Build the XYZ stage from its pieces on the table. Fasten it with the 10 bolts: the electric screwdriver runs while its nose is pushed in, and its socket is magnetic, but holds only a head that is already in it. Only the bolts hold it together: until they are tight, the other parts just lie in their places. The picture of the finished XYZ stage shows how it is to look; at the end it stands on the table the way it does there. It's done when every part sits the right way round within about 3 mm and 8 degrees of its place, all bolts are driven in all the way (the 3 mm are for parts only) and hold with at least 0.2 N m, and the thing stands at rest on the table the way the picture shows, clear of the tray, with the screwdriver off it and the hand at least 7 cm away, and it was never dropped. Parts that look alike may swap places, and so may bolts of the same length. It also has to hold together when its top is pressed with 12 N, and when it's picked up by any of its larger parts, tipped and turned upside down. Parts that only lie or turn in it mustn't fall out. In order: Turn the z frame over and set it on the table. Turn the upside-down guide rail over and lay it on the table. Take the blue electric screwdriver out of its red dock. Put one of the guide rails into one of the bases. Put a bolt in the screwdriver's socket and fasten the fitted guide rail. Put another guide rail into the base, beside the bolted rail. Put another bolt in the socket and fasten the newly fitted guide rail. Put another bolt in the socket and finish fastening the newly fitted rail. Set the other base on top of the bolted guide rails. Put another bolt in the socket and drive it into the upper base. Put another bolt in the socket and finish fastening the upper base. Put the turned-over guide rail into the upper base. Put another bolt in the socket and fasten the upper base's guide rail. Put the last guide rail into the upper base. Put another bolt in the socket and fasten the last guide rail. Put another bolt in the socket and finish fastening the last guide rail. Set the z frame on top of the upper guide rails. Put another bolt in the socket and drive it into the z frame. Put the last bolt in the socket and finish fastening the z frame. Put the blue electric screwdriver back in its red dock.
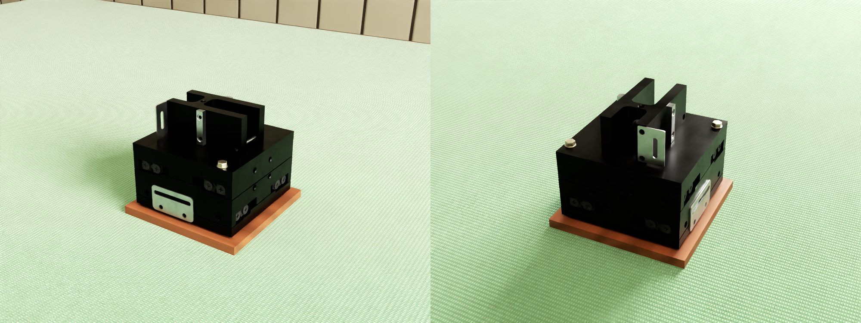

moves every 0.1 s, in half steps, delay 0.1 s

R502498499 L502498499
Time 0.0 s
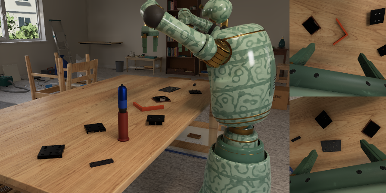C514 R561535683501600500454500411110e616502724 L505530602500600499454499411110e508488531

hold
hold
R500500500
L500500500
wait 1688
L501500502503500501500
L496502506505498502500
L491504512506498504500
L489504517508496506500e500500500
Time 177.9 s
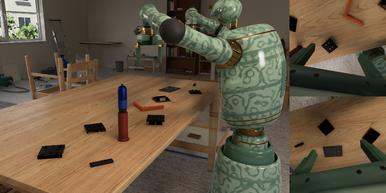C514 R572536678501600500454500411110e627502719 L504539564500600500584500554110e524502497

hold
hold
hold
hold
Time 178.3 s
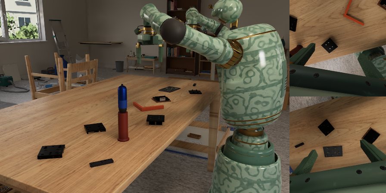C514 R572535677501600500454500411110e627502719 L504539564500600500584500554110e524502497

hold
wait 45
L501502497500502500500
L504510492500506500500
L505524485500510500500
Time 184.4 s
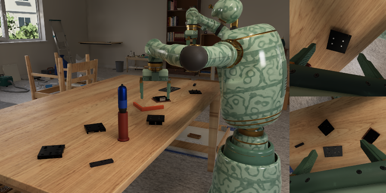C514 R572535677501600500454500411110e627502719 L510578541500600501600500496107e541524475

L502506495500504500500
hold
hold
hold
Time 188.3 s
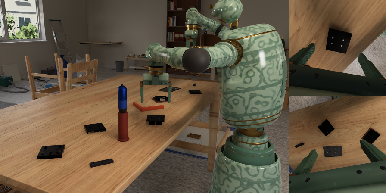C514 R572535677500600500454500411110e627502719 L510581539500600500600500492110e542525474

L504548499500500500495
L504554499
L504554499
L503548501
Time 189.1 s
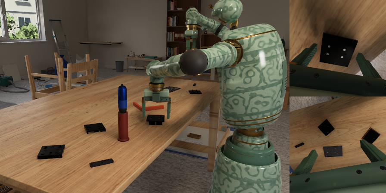C514 R572535677500600500454500411110e627502719 L511600539500600500600500492100e540527475

L500508500
L500504500
hold
hold
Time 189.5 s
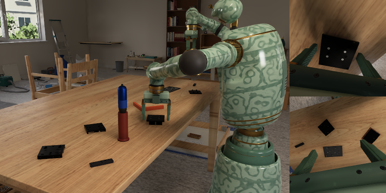C514 R572535677501600500454500411110e627502719 L511602539500600500600500492100e540527475

L502498499500500500460
L502498499500500500460
L500498500500500500460
L500498500500500500490
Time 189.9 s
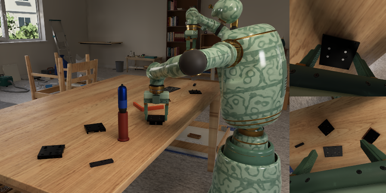C514 R572535677501600500454500411110e627502719 L511602539500600500600500492079e540528475

L500498500500500500490
L500498500500500500490
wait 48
L502496499
L500492500
L500480500
L502468499
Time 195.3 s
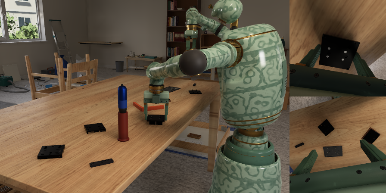C514 R572535677501600500454500411110e627502719 L511601539500600500600500492080e540527475

L502454499
L503442501
L502434512504498499500
L504434524511496494500
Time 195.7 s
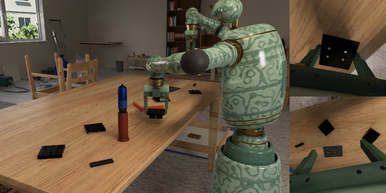C514 R572535677501600500454500411110e627502719 L511592539499600500600501492080e541527474

L504440547519494489500
L505450568528492484500
R495502498494504502500 L506460589537490479500e475480519
R487508492487508507492 L508466601544488474500
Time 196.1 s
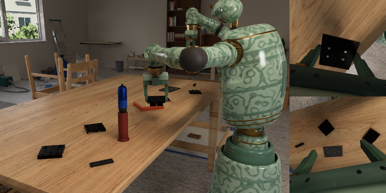C514 R572535677501600500454500411110e627502719 L512580549506599513600494495080e539524476

R474516486475514513500 L509466609547488471500
R461524480460520518492 L509468611548488468500
R446530472444528522500 L508468614548488468500e468496530
R437532467431534522491 L508468612548488468500
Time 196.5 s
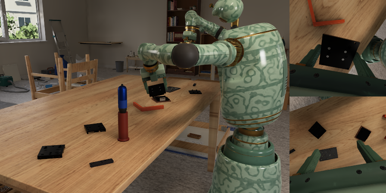C514 R567539675492598483447481418094e628509721 L513573570524587543597475498080e533522481

R432532464424536520500 L507466610546488467500
R431530467419534518491 L508466607545488465500
R432530464416530515500 L508464607545490465500
R433528466415526511492 L508462607545492465500e463530551
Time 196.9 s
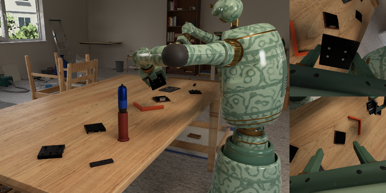C514 R553546667471576441436439453076e633528723 L515566593537561570588453494080e525524490

R435526466414522509500 L506462608545492465500
R436526468415518506495 L504462607544492463500
R441520466427512504500 L505464594539494467500
R446516462442508504500 L507470580534496471500
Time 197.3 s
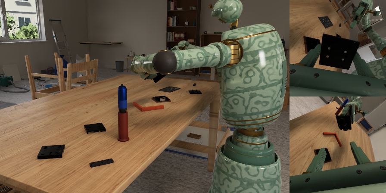C514 R539551660457530415435424506063e633548720 L517559616545526585574436480080e517532502

R453508457460504501500 L505480557526498478500
R463504454477502502500e462538475 L504488537518498485500
R471500455490500501500 L502494518
R479498459 L502496506503498497500
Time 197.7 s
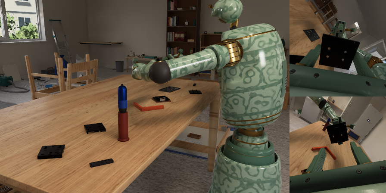C514 R529554652454502411436429531063e626561714 L517554629546502589564430468080e514542512

R485498469
R493500479
R497500491
hold
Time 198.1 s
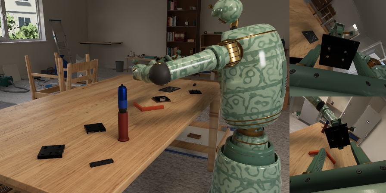C514 R526554645454501411437430532063e621563711 L518553630546500589563429468080e514543512

hold
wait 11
R501498497
R500498494
R496498489
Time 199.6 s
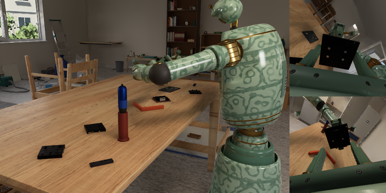C514 R526554645454501411437430532063e621563711 L518554630546500589563429468080e514543512

R490496478499502503500
R487496469
R485496463
R482496462
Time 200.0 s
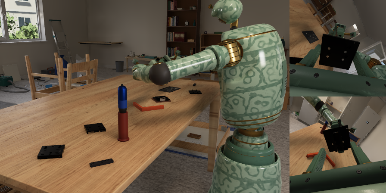C514 R523554640454500411437429533063e618564710 L518554630546500589563429468080e514543512

R482498462
R483500464
R485498469
R489498476
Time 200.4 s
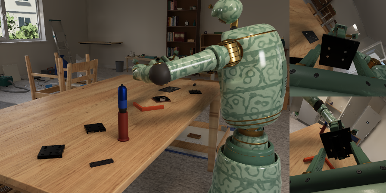C514 R519554632454500411437429533063e612565707 L518554630546500589563429468080e514543512

R495500485
R495500493
hold
hold
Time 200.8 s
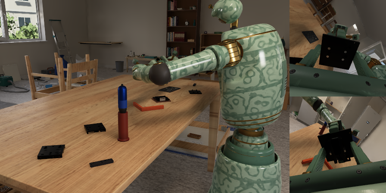C514 R518554629454500411437429533063e610565705 L518554630546500589563429468080e514543512

R502498499500500500460
R502498499500500500460
R502498499500500500460
R502498499500500500465
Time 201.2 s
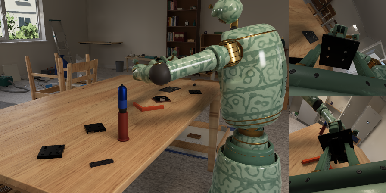C514 R518554629454500411437429533035e609565705 L517554630546500589563429468080e514543512

L502500499
hold
hold
R500498500
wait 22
L502498499500502500522
hold
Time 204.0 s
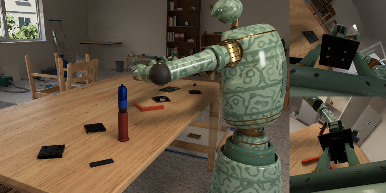C514 R518554629454500411437429533035e609565705 L517554630545500589563429468080e515543512

hold
hold
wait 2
L499500496
L495500485
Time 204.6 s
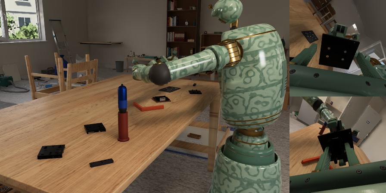C514 R518554629454500411437429533035e609565705 L517554630546500589563429467102e514543512

R503498501 L487500470
R507500508503500501500 L478498455e508484469
R515502518504500501500 L471500442496500501500
R526510527513500500500 L470496432485500505500
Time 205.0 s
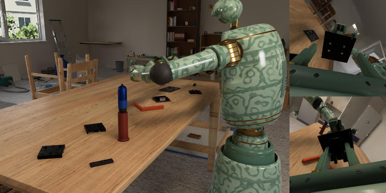C514 R518554631454501411437429532035e610565706 L514554623546500589563429468102e516542508

R538520531525500500500 L475494424474500509500
R552530533543496502500e538434548 L485488414457500515500
R562542531559494500500 L490486406440498521500
R572550530569490497500 L493482401428496525500
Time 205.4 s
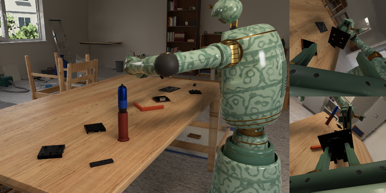C514 R527559637454521413438423514035e617557713 L509553606545525586569429485102e520532498

R576554530573486496500 L491480397423494527500
R576556535575480495500 L489476396419492529500
R576556535574476493500 L487474392420490530500
R577552537571474490500 L489474389420490532500
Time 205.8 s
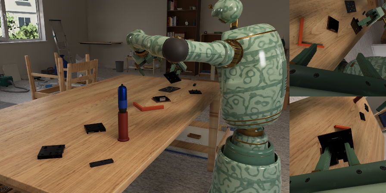C514 R542571644464563431437429468035e623540720 L507548585531573561581446524102e526518489

R580550540571472486500 L490472387420488532500e512438504
R580550542570470482500 L492470399428488532500
R578548540567468481500 L494472415440490528500
R570546537560468479500 L493480437456494520500
